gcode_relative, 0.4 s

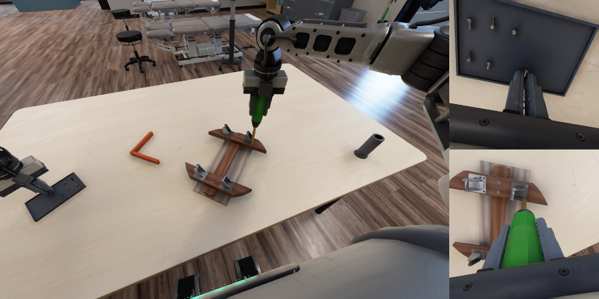R 497 -235 203, 0 0 -100, -29 -96 0, 33. L 505 500 15, 0 0 -100, -62 78 0, 4. Base. Head -15 50. Camera 114 -20 518, 62 -17 -77, -26 -97 0

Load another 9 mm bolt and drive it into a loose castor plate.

T1 G91 G1 X-0.1 Y-1.5 Z-0.5 A0.0 B0.0 C0.0 S23.4
T2 G91 G1 X-3.1 Y-2.9 Z-0.3 A0.0 B0.0 C0.0 S7.0
